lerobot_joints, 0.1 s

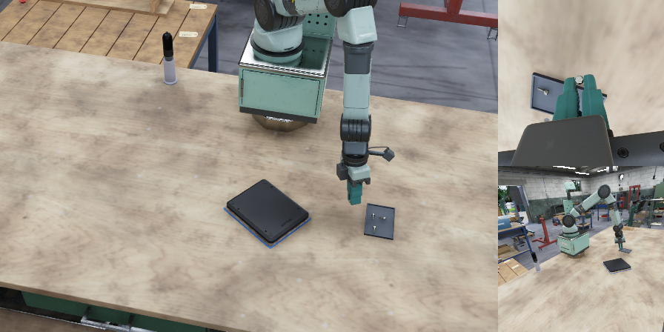R joints -39 52 -3 111 38 7 64, 386 260 59, 14 14 -98, -89 -41 -19, 8. Camera 1547 169 1249, -71 -12 -69, -20 98 3
{"j1.pos": -38.6, "j2.pos": 51.8, "j3.pos": -3.4, "j4.pos": 111.4, "j5.pos": 38.4, "j6.pos": 7.4, "j7.pos": 64.2, "grip.pos": 9}

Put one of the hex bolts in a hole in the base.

{"j1.pos": -53.4, "j2.pos": 52.3, "j3.pos": -20.6, "j4.pos": 116.2, "j5.pos": 32.0, "j6.pos": 4.3, "j7.pos": 62.9, "grip.pos": 6}
